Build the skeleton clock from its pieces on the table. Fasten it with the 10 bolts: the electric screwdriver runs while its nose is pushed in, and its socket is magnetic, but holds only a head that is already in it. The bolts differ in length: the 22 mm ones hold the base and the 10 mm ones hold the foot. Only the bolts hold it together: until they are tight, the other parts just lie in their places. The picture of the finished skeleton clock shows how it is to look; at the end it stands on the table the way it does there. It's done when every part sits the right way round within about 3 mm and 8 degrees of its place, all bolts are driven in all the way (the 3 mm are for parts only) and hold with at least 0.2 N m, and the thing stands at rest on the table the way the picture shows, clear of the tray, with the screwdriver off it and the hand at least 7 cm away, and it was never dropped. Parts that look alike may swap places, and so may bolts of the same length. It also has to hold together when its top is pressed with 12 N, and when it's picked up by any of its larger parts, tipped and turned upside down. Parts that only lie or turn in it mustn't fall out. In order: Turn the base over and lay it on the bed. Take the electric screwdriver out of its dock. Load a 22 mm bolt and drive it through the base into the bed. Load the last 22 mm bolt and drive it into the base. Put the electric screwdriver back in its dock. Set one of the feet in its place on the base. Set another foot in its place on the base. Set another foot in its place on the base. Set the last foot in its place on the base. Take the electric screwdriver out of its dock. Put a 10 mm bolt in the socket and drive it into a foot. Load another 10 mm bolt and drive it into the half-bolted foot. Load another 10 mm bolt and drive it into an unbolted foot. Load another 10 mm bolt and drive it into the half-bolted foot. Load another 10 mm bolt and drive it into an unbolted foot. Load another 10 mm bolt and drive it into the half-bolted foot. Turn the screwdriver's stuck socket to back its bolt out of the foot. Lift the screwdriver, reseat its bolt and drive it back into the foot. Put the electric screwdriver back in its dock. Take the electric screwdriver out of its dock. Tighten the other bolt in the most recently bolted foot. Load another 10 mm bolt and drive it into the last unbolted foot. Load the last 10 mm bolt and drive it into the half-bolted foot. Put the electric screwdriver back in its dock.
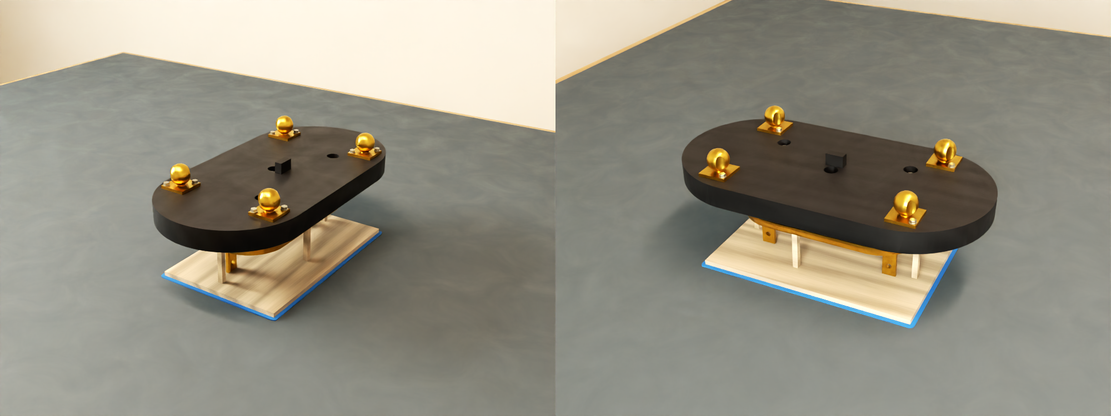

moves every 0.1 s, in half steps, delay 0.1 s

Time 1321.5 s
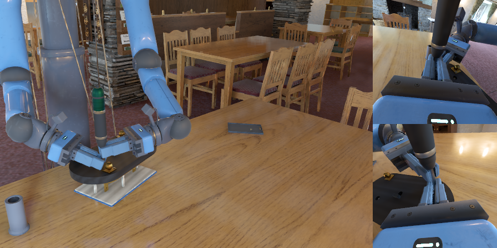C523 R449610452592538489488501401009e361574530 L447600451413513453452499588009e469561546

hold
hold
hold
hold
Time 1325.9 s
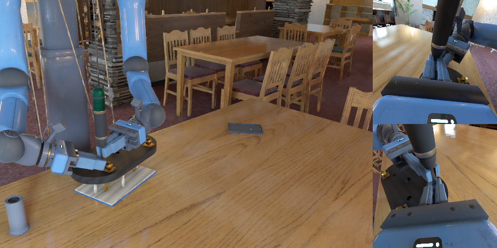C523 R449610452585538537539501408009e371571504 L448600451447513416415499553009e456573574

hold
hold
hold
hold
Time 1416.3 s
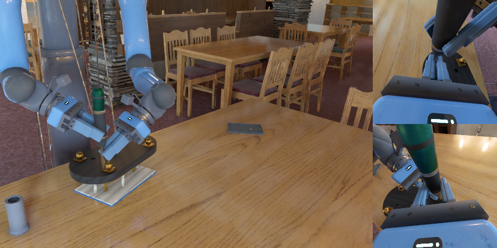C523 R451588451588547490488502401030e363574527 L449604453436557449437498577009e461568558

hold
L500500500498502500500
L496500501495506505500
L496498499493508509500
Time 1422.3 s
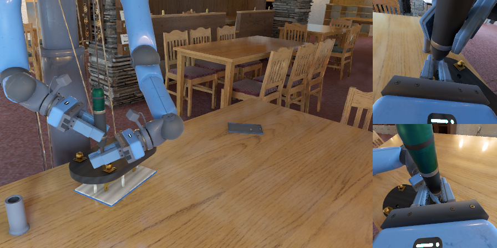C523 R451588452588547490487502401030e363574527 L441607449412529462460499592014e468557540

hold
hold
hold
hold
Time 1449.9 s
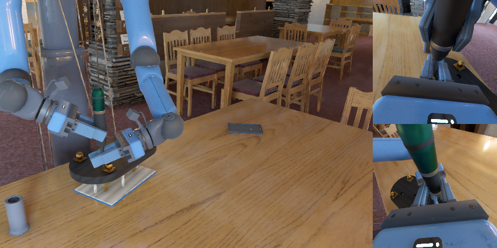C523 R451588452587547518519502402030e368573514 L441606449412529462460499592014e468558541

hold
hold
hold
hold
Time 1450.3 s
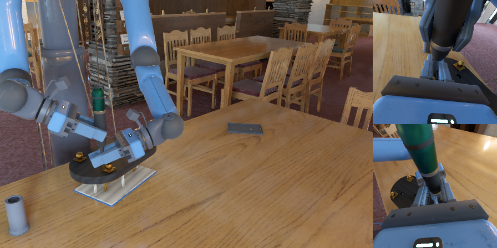C523 R451588452587547518519502402030e368573514 L441606449412529462460499592014e468558541

hold
hold
hold
hold
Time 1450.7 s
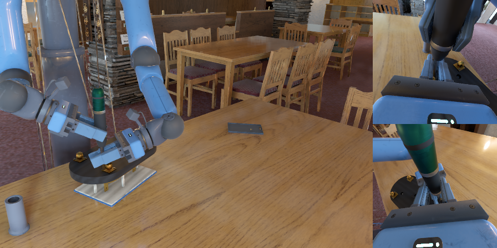C523 R451588452587547518519502402030e368573514 L441606449412529462460499592014e468558541

hold
hold
hold
hold
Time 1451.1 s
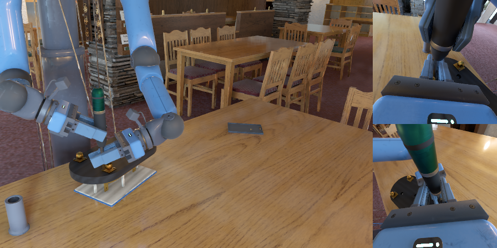C523 R451588452587547518519502402030e368573514 L441606449412529462460499592014e468558541

hold
hold
hold
hold
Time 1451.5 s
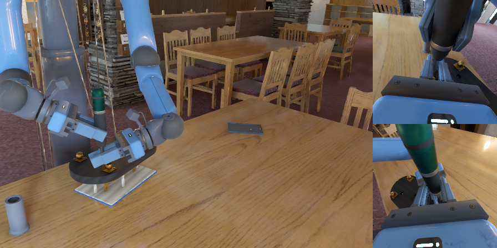C523 R451588452587547518519502402030e368573514 L441606449412529462460499592014e468558541

hold
hold
hold
hold
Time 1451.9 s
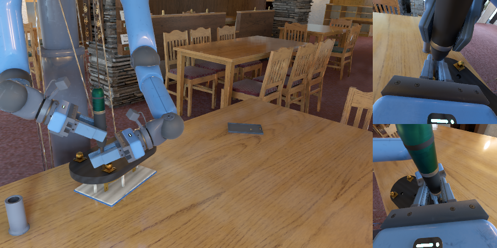C523 R451588452587547518519502402030e368573514 L441606449412529462460499592014e468558541

hold
hold
hold
hold
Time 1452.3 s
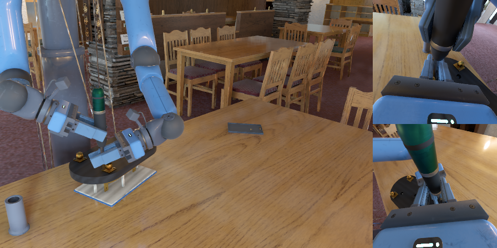C523 R451588452587547518519502402030e368573514 L441606449412529462460499592014e468558541

hold
hold
hold
hold
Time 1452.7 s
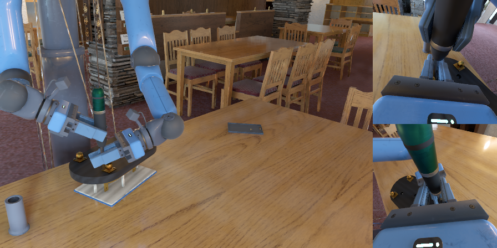C523 R451588452586547518519502402030e368573514 L441606449412529462460499592014e468558541

hold
hold
hold
R496496503
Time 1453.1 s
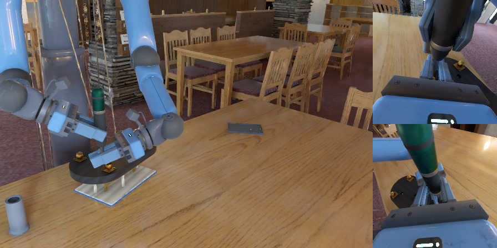C523 R451588452587547518519502402030e368573514 L441606449412529462460499592014e468558541

R496498503
R496500503
hold
hold
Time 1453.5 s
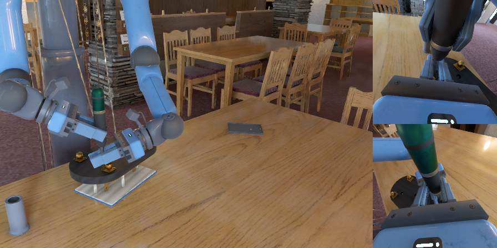C523 R451588452587547518519502402030e368573514 L441606449412529462460499592014e468558540

hold
hold
hold
hold
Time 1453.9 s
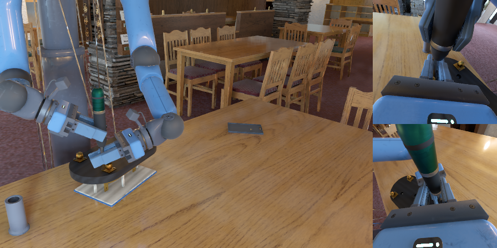C523 R451588452587547518519502402030e368573514 L441606449412529462460499592014e468558540

R498500502
hold
hold
hold
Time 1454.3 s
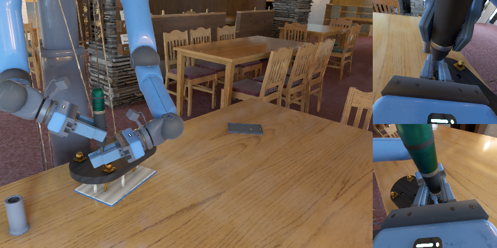C523 R451588452587547518519502402030e368573514 L441606449412529462460499592014e468558540

hold
hold
hold
L498500500498500498490
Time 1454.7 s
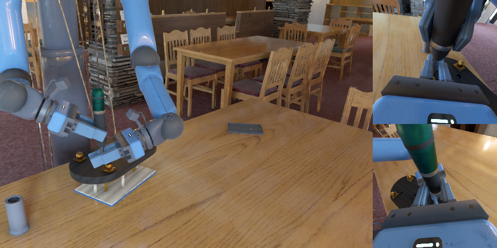C523 R451588452587547518519502402030e368573514 L441606449412529462460499592014e468558540

hold
hold
hold
hold
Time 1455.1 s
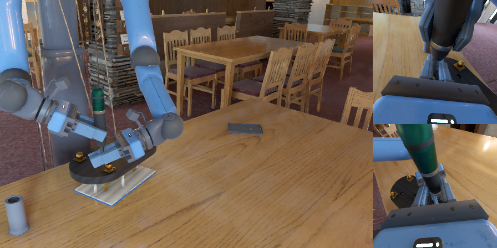C523 R451588452587547518519502402030e368573514 L441606449412529462460499592014e468558540

hold
hold
hold
hold
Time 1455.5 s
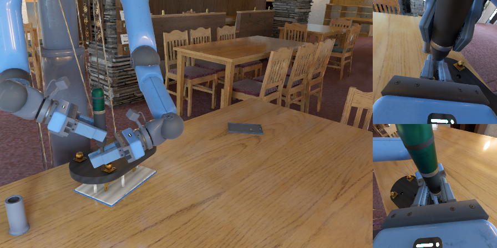C523 R451588452587547518519502402030e368573514 L441606449412529462460499592014e468558540

hold
hold
hold
hold
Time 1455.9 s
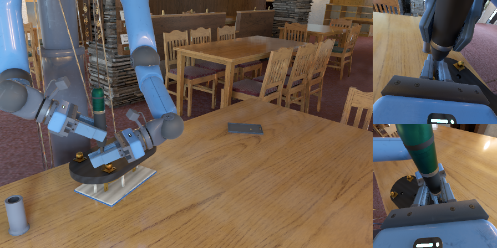C523 R451588452587547518519502402030e368573514 L441606449412529462460499592014e468558540

hold
hold
R498500502500500502514
R498500502500500502506
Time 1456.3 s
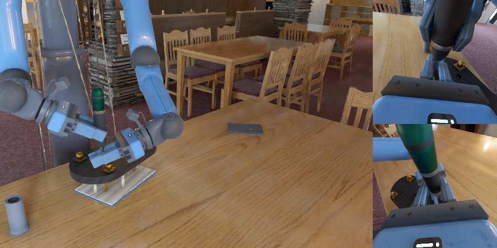C523 R451588452587547518519502402030e368573514 L441606449412529463460499592014e468558540

hold
hold
hold
hold
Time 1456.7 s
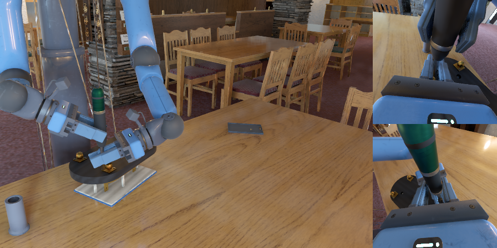C523 R450588452586547518519503402036e368573514 L441606449412529463460499592014e468558540

hold
hold
hold
hold
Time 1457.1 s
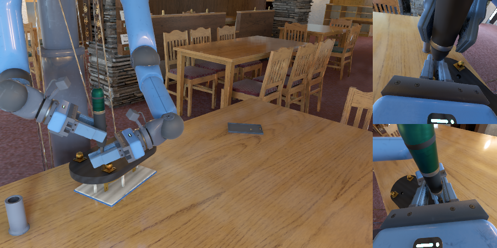C523 R451588452586547518519503402036e368573514 L441606449412529462460499592014e468558540

hold
hold
hold
hold
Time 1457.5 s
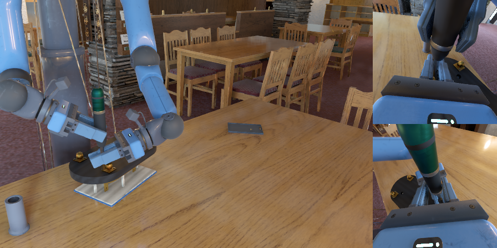C523 R450588452586547518519503402036e368573514 L441606449412529462460499592014e468558540

hold
R498500500500500500497
R498500500500500500496
R500498500500500500509
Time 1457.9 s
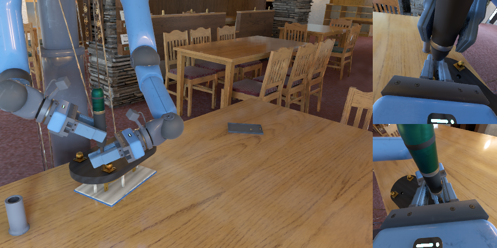C523 R450588452586547518519503402036e368573514 L441606449412529463460499592014e468558540

hold
R500498502500500500497
R498500502500500500497
hold
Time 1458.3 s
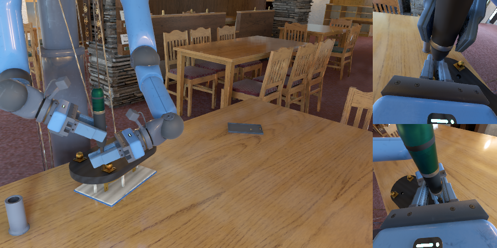C523 R451588452586547518519503402035e368573514 L441606449412529462460499592014e468558540

R498500500500500500497
hold
hold
L500498500500500500500
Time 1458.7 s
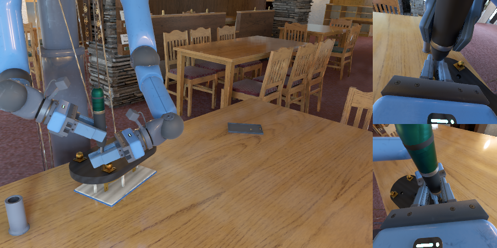C523 R450588452586547518519502402030e368573514 L441606449412529462460499592014e468558540

hold
hold
hold
hold
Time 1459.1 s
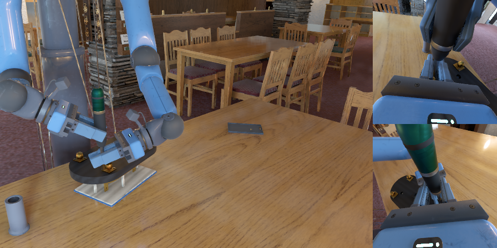C523 R450588452586547518519503402030e368573514 L441606449412529463460498592014e468558540

R498498502
hold
hold
hold
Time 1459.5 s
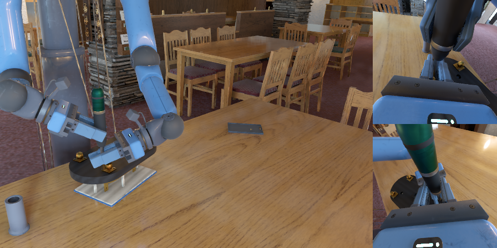C523 R450588452586547518519503402030e368573514 L441606449412529463460498592014e468558540

hold
hold
hold
hold
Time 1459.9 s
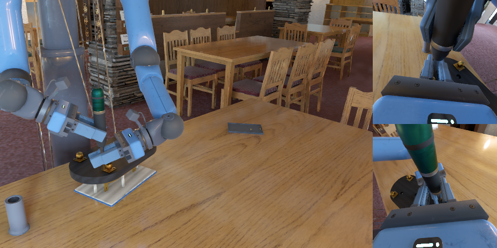C523 R450588452586547518519503402030e368573514 L441606449412529463460498592014e468558540

hold
hold
hold
hold
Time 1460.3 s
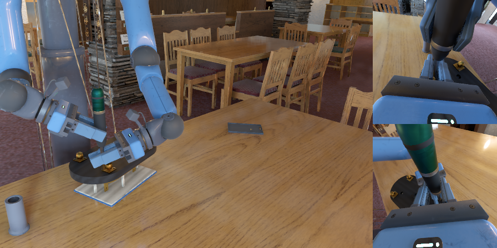C523 R450588452586547518519503402030e368573514 L441606449412529463460498592014e468558540

hold
hold
hold
hold
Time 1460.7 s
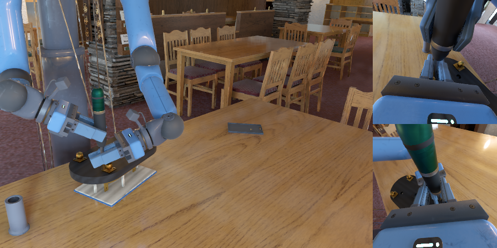C523 R450588452586547518519503402030e368573514 L441606449412529463460498592014e468558540

hold
hold
hold
hold
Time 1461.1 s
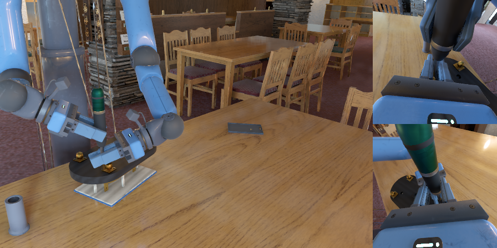C523 R450588452586547518519503402030e368573514 L441606449412529463460498592014e468558540

hold
hold
hold
hold
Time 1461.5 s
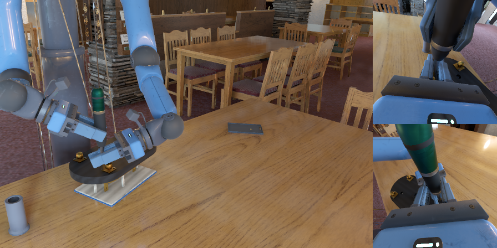C523 R450588452586547518519503402030e368573514 L441606449412529463460498592014e468558540

hold
hold
hold
hold
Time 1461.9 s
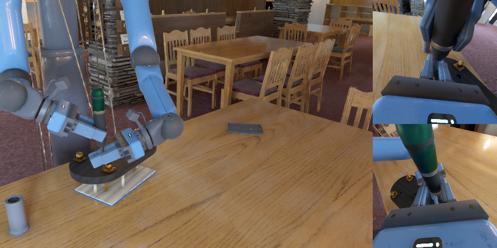C523 R450588452586547518519503402030e368573514 L441606449412529463460498592014e468558540

hold
hold
hold
hold
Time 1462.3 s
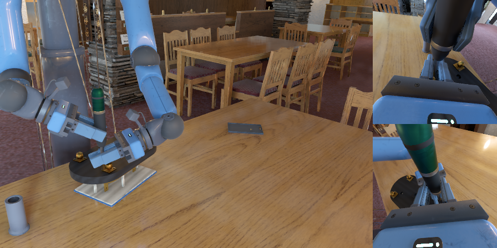C523 R450588452586547518519503402030e368573514 L441606449412529463460498592014e468558540

hold
hold
hold
hold
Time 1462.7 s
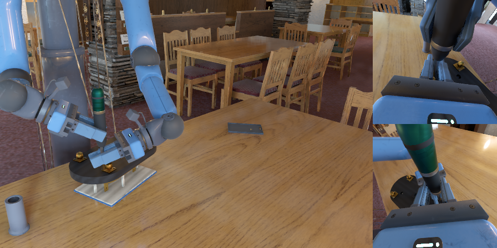C523 R450588452586547518519503402030e368573514 L441606449412529463460498592014e468558540

hold
hold
hold
hold
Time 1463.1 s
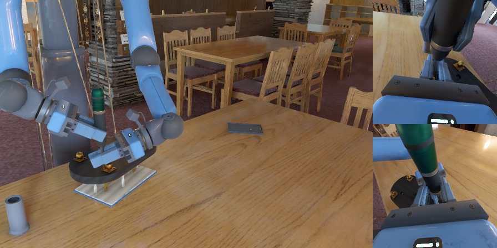C523 R450588452586547518519503402030e368573514 L441606449412529463460498592014e468558540

hold
hold
hold
hold
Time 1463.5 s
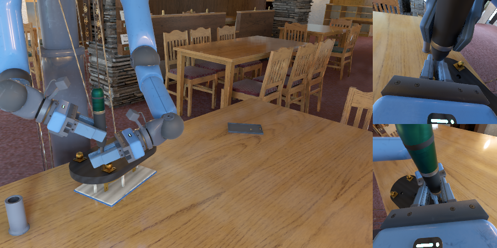C523 R450588452586547518519503402030e368573514 L441606449412529463460498592014e468558540

hold
hold
hold
hold
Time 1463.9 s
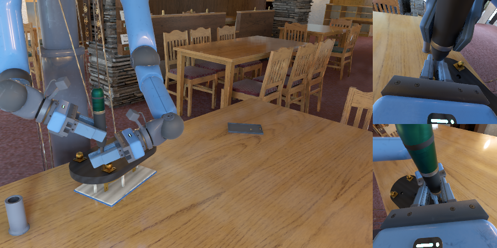C523 R450588452586547518519503402030e368573514 L441606449412529463460498592014e468558540

hold
hold
hold
hold
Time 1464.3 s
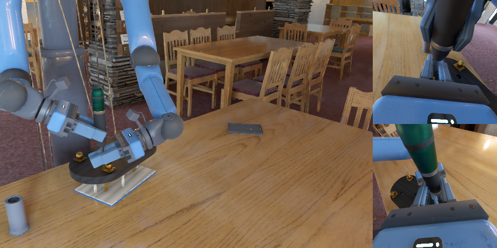C523 R450588452586547518519503402030e368573514 L441606449412529463460498592014e468558540

hold
hold
R498498502500496500500
R498498502500488500500
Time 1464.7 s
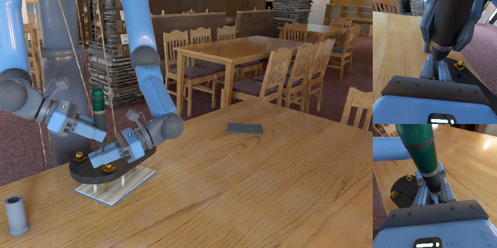C523 R450588452586547518519503402030e368573514 L441606449412529463460498592014e468558540

R499500504500462500500
R499502506500428500500
R497500505500434500500
R498500502500466500500
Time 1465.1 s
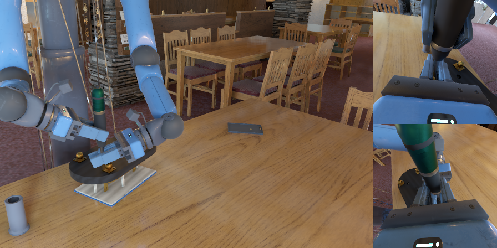C523 R450588453574547548553503415030e374569501 L441606449412529463460497592014e468558540

R498500502498488500500
hold
hold
hold
